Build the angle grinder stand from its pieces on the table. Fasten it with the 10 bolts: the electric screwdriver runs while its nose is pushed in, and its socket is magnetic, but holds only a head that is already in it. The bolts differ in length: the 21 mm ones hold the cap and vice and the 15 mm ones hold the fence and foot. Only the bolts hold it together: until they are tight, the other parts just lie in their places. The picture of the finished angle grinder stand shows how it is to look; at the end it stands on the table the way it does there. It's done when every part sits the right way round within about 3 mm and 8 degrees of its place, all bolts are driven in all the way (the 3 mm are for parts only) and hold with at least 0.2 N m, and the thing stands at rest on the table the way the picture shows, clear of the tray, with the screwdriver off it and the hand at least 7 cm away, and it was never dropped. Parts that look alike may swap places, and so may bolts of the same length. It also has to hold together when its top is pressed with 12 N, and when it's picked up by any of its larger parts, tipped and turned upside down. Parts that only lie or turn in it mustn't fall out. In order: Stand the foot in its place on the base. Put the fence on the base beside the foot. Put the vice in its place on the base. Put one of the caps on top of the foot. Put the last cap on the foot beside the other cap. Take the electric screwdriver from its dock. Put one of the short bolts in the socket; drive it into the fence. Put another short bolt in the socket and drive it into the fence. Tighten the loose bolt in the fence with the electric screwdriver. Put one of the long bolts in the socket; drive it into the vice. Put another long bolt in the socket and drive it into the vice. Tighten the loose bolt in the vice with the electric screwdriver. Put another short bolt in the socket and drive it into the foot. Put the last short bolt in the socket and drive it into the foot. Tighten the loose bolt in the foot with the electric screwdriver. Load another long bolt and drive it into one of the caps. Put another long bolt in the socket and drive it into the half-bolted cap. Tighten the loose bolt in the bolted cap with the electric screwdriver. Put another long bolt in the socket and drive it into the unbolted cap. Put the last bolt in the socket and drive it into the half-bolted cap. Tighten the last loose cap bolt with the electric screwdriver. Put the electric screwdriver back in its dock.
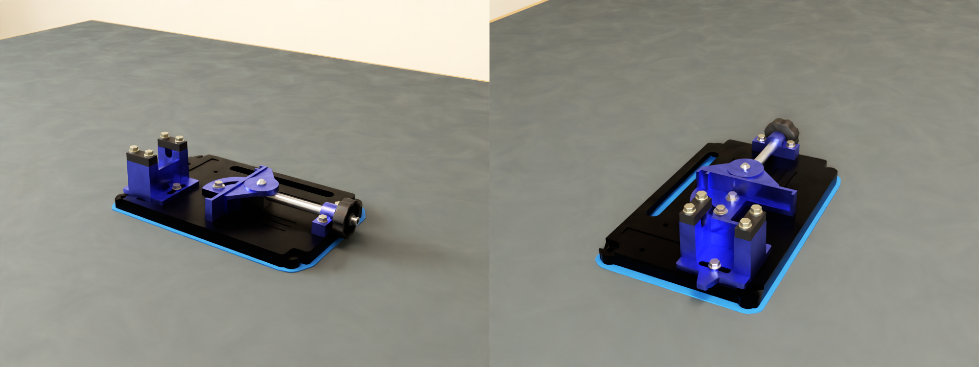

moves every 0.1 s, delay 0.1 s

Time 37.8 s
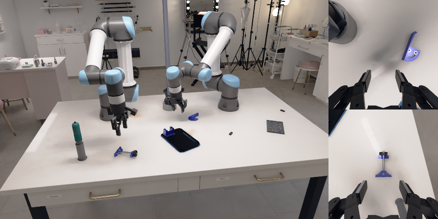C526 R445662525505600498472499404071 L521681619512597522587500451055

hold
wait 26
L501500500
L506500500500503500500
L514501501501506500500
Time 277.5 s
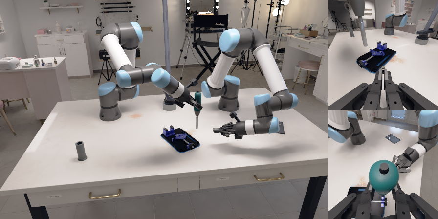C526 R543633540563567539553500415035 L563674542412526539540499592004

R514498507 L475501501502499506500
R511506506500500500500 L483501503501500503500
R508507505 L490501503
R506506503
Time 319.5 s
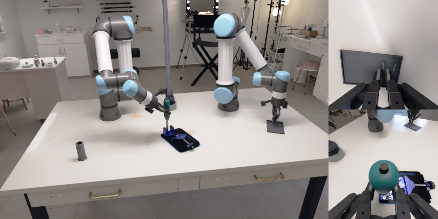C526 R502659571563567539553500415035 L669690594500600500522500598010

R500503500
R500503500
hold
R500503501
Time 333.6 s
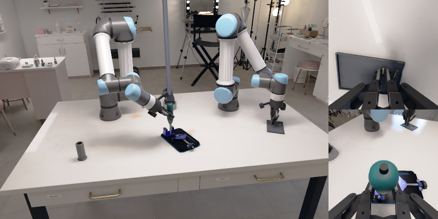C526 R507661563563566539553500415035 L667693595500600500518500598010

hold
R500501500
hold
hold
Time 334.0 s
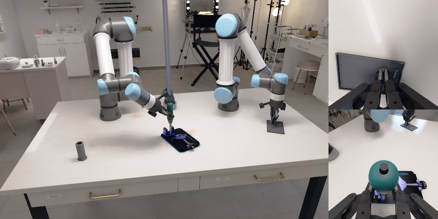C526 R507660563563566540553500415035 L667693595500600500518500598003

hold
hold
hold
hold
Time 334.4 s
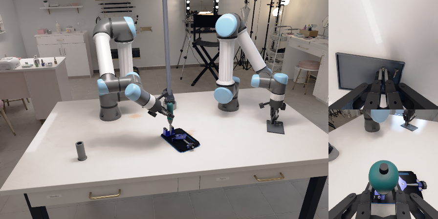C526 R507660563563566540553500415035 L667693595500600500518500598003

L500497500
L500493500
L496488498501500501500
L491484495501500503500
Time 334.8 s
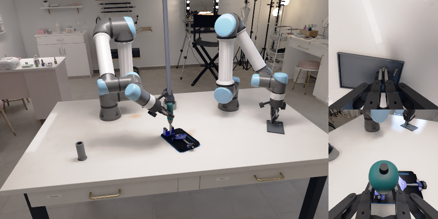C526 R507660563563566540553500415035 L666691595500600500518500598003

L482483491502501507500
L471486487504502511500
L462491483505502515500
L456494480505502517500
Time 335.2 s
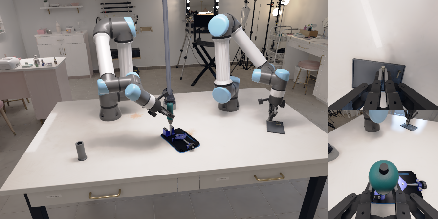C526 R507660563563566540553500415035 L657685590488599504520498598003

L453496479506502518500
L452496478506502518500
R500499500 L452496477505502518500
R500495500 L453495477505502518500
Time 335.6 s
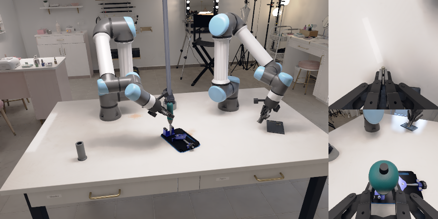C526 R507660563563566540553500415035 L637683580465593513523496597003

R500488500 L453495478505502519500
R500479500 L454495479505502519500
R503474498 L454496479506502519500
R507471495 L453496478506502518500
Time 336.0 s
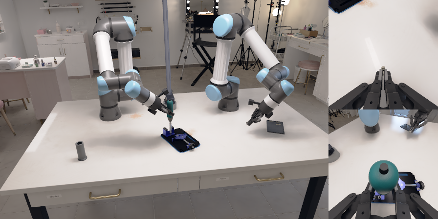C526 R507656563563567539553500415035 L620681571446582519528496596003

R514472490 L452495479506501518500
R521475485 L452494479505501519500
R530478480 L452494478506502519500
R536479477 L453495477506502518500
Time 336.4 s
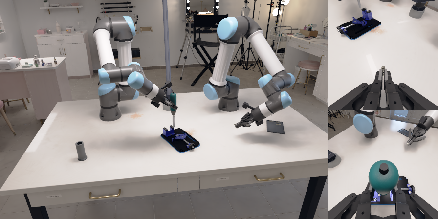C526 R513644559563567539553500415035 L600679561428564527532496595003

R538480475 L453495477506501518500
R539480473 L452494478506501519500
R538481473 L453494478506501519500
R537483474 L453495477506501518500
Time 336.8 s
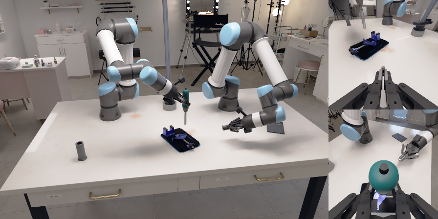C526 R532634548563567540553501415035 L577676550414538535537497593003

R533487480 L457496481505501516500
R528492486 L460498486505501514500
R521498493 L468499492503500511500
R514504500 L476501499502500507500
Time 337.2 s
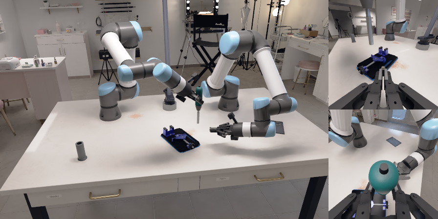C526 R546630541563567540553500415035 L559674542410517539540499592003

R510507503 L484501502
R508507504 L491502503
R506506503 L496501501
R503504502
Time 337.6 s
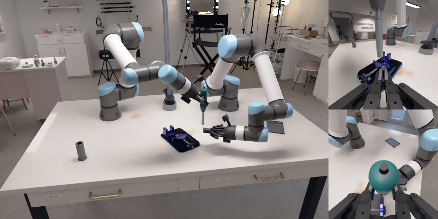C526 R550633542563566540553500415035 L554674542409513539540500592003

R501502501
hold
hold
L499500500
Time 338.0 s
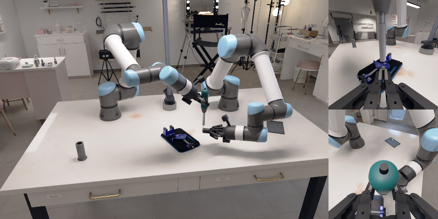C526 R551634543564566539553500415035 L553674542409513539540500592003

hold
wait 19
R500500500
R500502500
R499505500
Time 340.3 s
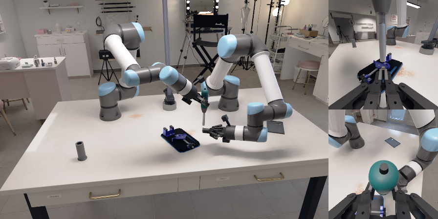C526 R551634543563566539553500415035 L553674542409513539540500592003

R499508500
R500508500
R500506500
R499504500
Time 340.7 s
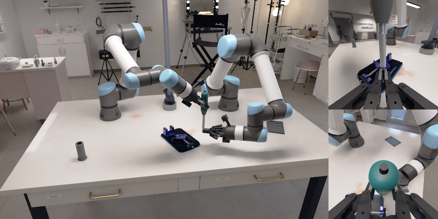C526 R550638543563566540553500415035 L553674542409513539540500592003

R499503499
R500503499
R500505500
R500506501 L500498501
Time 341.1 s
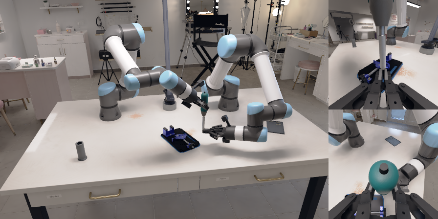C526 R550639542564566540553500415035 L553675542409513539540501592003

R500506501
R500505500 L500498500
hold
R500502500
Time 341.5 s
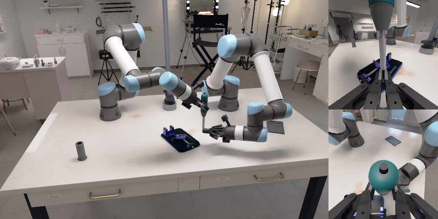C526 R550640543564566540553500415035 L553675542409513539540500592003

R500500500
R500499500
R499499499
hold
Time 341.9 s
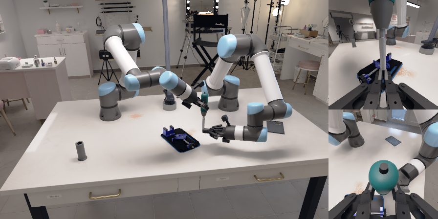C526 R550639543564566540553500415035 L553674542409513539540500592003

hold
hold
R500500500
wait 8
L501500500500500500514
L501500500500500500508
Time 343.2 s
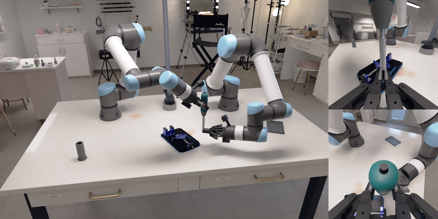C526 R550639543564566540553500415035 L553674542409513539540500592004

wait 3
R500499500
hold
hold
L502500499
L506499496
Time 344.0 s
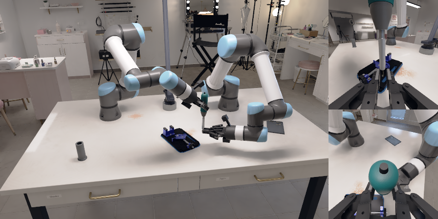C526 R550639543563566539553500415035 L553674542409513539540500592014

L511497494500500500496
R497499502 L516495496498502501500
R493499505 L521495498496505502500
R484499511 L526496503493510504500
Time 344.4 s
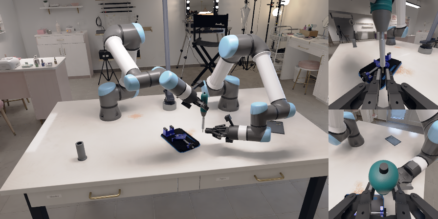C526 R550639543563566539553500415035 L558673541409513540541502591010

R475500519 L531498509489515505500
R469499523 L535500515485519507500
R467499524 L537502519482522508500
R467500525 L538504520481524508500
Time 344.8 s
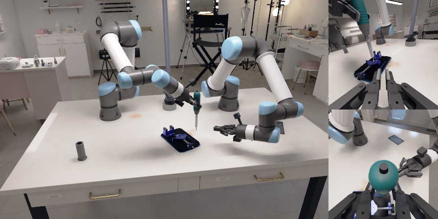C526 R540639550564566539552499415035 L571672545418515555557519580010

R467500526 L540505519481525508500
R467500525 L541506517481525508500
R467500524 L541505517481525507500
R468500524 L541505518481525507500
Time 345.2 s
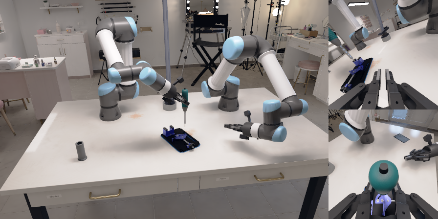C526 R523640561564566539552499415035 L590675555441528575577548542010

R469500524 L541506518481525507500
R473503521 L540507518481525507500
R478508518 L539507517481525507500
R486509511 L539506516480525507500
